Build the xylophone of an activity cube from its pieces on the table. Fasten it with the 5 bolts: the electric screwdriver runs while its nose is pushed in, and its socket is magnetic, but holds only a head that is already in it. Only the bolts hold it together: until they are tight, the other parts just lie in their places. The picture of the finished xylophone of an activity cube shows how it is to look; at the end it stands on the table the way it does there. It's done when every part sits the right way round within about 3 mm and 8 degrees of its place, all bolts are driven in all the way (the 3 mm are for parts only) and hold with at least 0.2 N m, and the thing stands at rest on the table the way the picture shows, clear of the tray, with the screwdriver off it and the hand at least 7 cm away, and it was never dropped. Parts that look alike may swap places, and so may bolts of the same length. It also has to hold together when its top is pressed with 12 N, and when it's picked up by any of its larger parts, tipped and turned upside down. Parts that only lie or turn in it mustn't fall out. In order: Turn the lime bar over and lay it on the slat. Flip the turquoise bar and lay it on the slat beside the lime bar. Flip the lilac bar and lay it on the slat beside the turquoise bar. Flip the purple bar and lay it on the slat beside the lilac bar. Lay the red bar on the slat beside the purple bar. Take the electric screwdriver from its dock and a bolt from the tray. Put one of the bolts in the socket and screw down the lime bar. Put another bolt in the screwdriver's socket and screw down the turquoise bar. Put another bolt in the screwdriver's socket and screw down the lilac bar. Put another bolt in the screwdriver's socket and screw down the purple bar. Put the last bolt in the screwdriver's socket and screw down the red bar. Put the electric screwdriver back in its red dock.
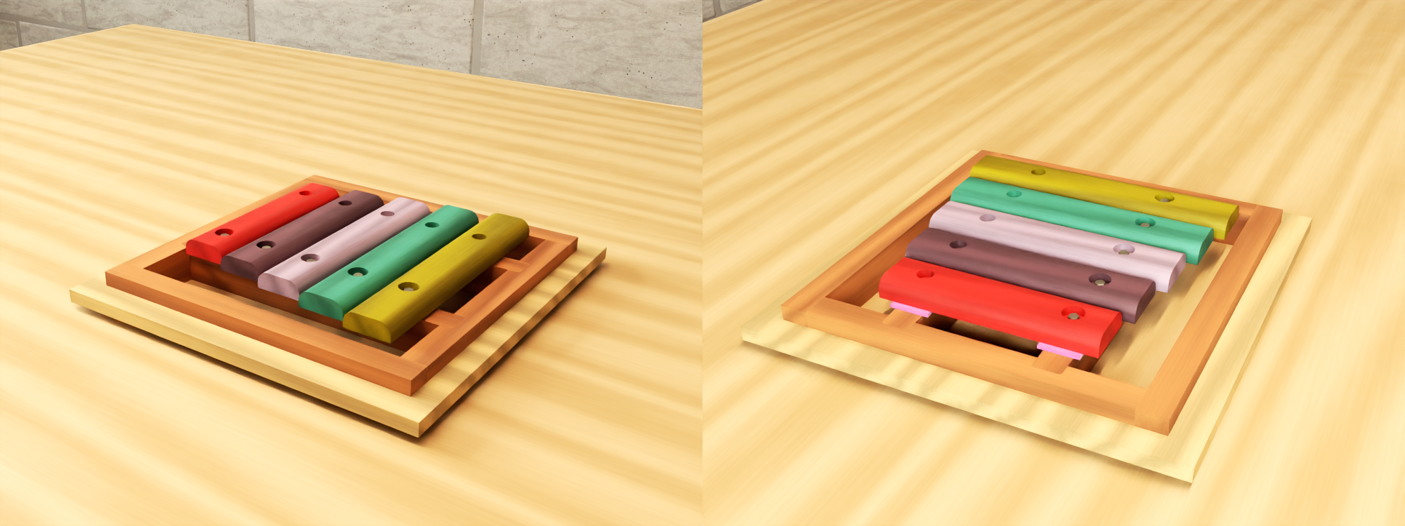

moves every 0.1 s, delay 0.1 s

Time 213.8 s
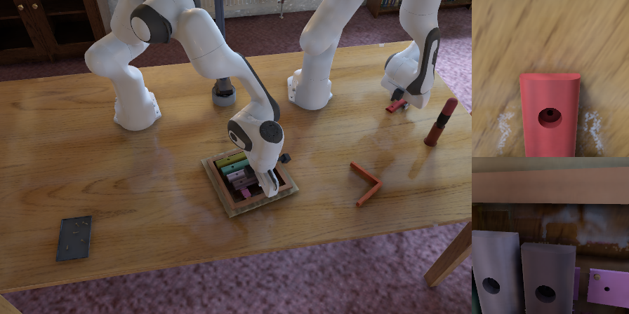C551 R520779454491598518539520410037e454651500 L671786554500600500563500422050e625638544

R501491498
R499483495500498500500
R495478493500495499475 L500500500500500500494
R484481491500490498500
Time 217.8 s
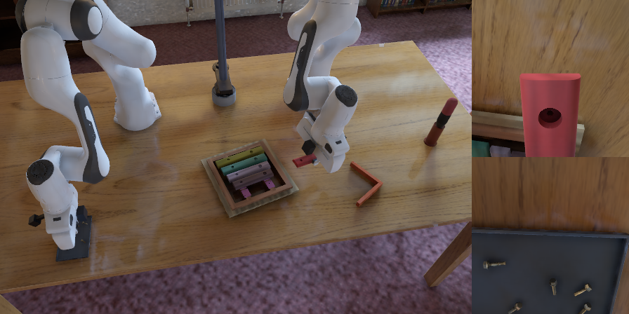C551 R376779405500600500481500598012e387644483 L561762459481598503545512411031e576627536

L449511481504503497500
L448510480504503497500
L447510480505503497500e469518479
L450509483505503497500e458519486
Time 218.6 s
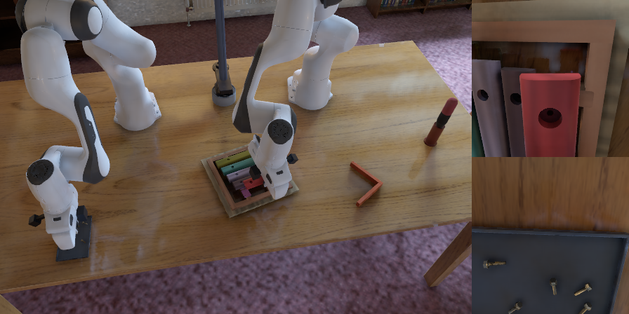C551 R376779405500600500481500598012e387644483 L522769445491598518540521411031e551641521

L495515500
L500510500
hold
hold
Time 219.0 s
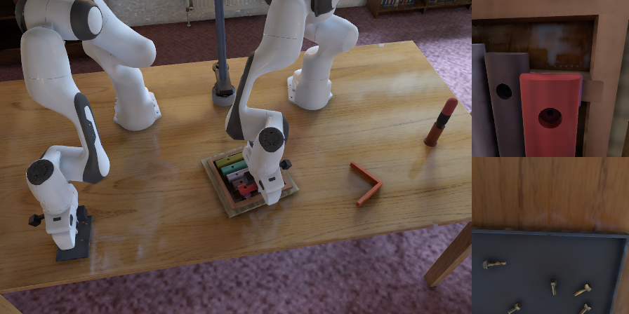C551 R376779405500600500482500598012e387644483 L519775444492598519539521410031e548645518

L499500501
hold
hold
hold
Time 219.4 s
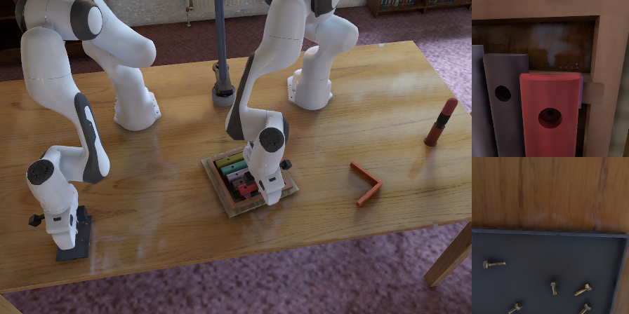C551 R376779405500600500481500598012e387644483 L519775444492598519539521410031e548645518

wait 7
L500503500
L500507500
L501509500500499501500
L501507500
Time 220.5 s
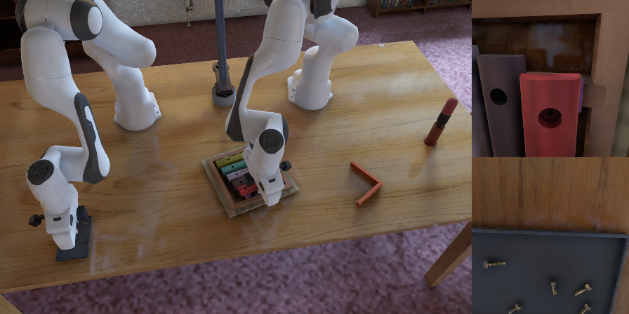C551 R376779405500600500481500598012e387644483 L519777444492598519539521410031e547646517

L501505500
L500504501
L501502500
L500501500500500500514
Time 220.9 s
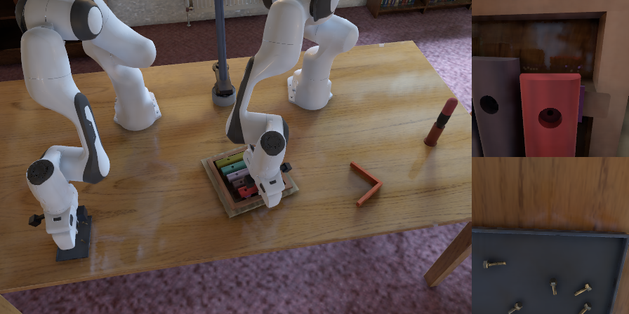C551 R376779405500600500481500598012e387644483 L519779444490598519540521411031e547647516

L500501500500500500506
hold
hold
hold
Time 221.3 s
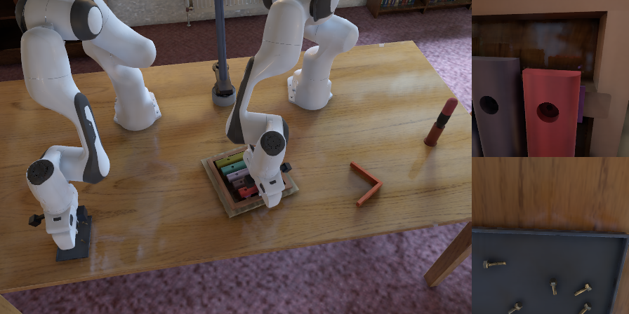C551 R376779405500600500481500598012e387644483 L519779444490598519540521411037e547647516

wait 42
L500500500
L501495499
L503489497500501500500
L505481495499502500500
L510477494499505500523
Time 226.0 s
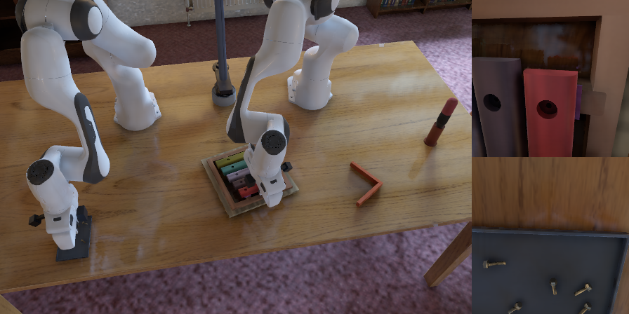C551 R376779405500600500481500598012e387644483 L520777444490598519539521410037e548646517

L518479492499510501500
L529484491498515502500
L540486491497520503500
L547483490497524504500
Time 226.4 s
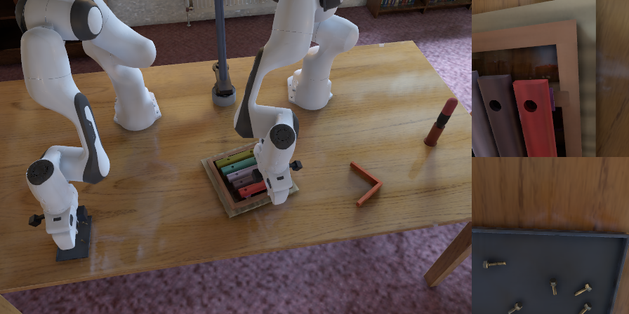C551 R376779405500600500481500598012e387644483 L528769441491598518526520405060e553641519

L551482491497526504500
L552482493497526503500
L551482495497526503500
L550482495496526503500
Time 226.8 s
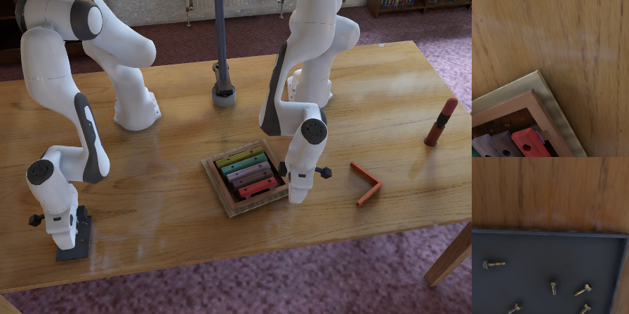C551 R376779405500600500481500598012e387644483 L548761437492598516488515402060e563637521

L550482497496526503500
L551482500497526502500
L553481502497525502500
L554481504497525502500
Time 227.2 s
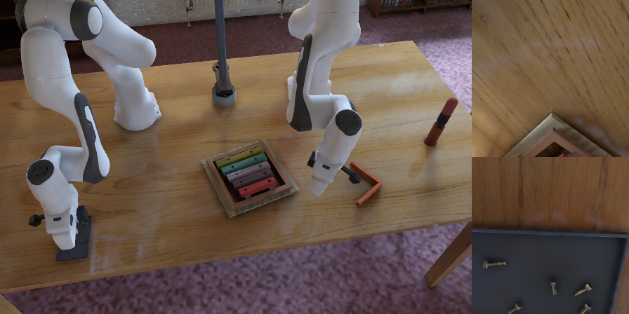C551 R376779405500600500481500598012e387644483 L570754436493599514450508414060e572633525

L554482506497526502500
L551483508497526502500
L550485511498526502500
L551486513498526502500
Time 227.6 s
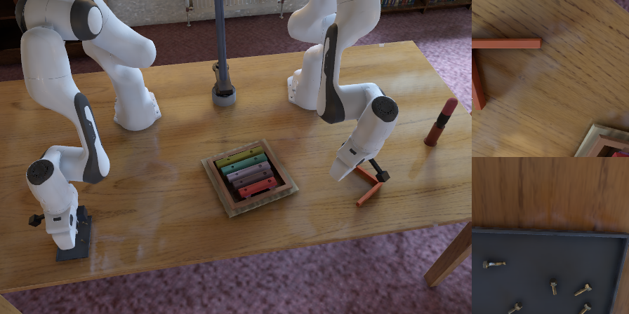C551 R376779405500600500481500598012e387644483 L592746438494599511421502439060e580629530

L551487515497526502500
L549487516497526501500
L548487518497526501500
L548487521498526501500
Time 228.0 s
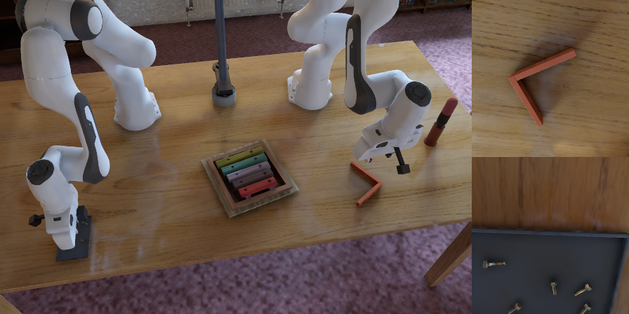C551 R376779405500600500481500598012e387644483 L613740444495599509403497475060e586627536

L548487524498526501500
L547487525498526501500
L546488526498525501500
L545489527498526500500
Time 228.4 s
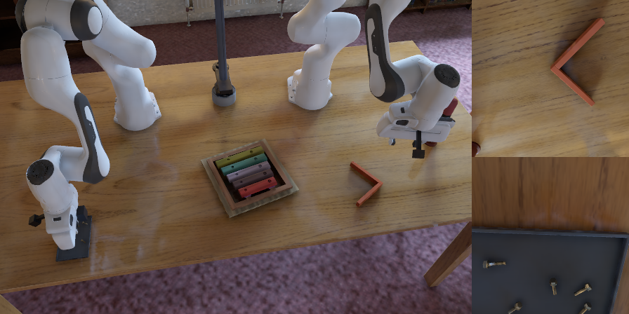C551 R376779405500600500482500598012e387644483 L633735454496600508401495514060e590625543

L545489529498526500500
L544488530498526500500
L542488533498526500500
L540489535498526500500
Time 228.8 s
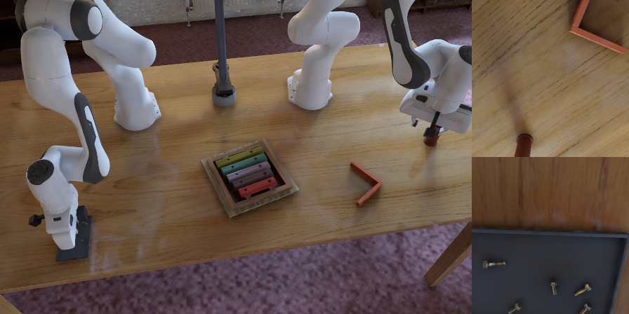C551 R376779405500600500481500598012e387644483 L653730466497600505414495551060e593624550

L538490537498526500500
L537492537498526500500
L537493538499526500500
L536494539499526499500e506500514
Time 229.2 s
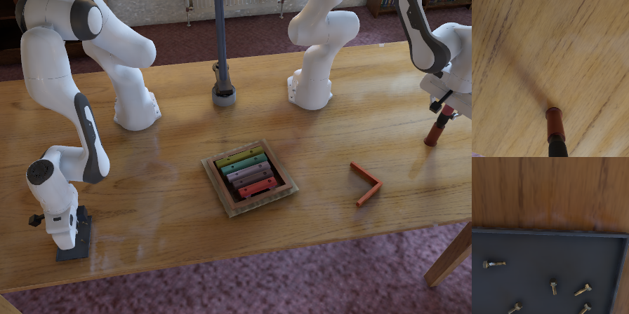C551 R376779405500600500482500598012e387644483 L669726481498600503441497581060e595623557

L533494538498524499500
L529495535499521499500
L522498526500516499500
L515502518500511500500
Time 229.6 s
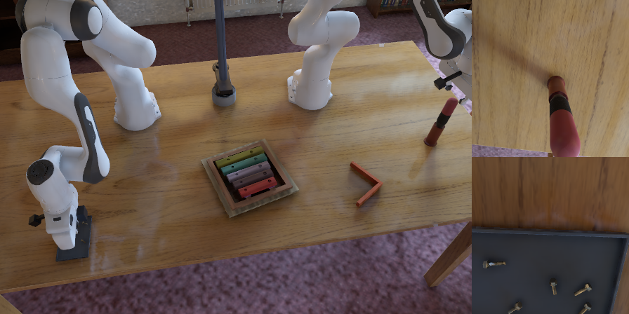C551 R376779405500600500482500598012e387644483 L683723497499600501474499597060e596623562

L507507509500506500500
L503510504
L500507500
hold
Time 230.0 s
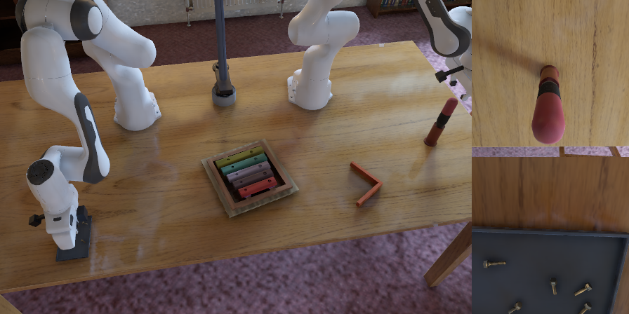C551 R376779405500600500481500598012e387644483 L687726502499600500485500599060e597624561

hold
L500500500
hold
hold
hold
hold
hold
hold
hold
hold
hold
hold
L500500500
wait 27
R500502500 L500502500
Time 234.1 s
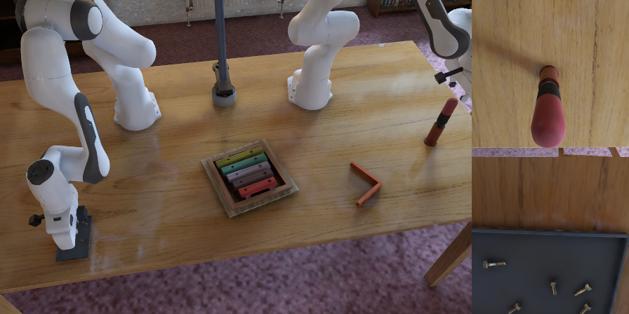C551 R376779405500600500481500598012e387644483 L687726502500600501484499599060e597624561

R500508501500501500500 L501507499
R499513502e502507492 L501514499
R499514501500501500500 L501521500
R499512500 L501526501
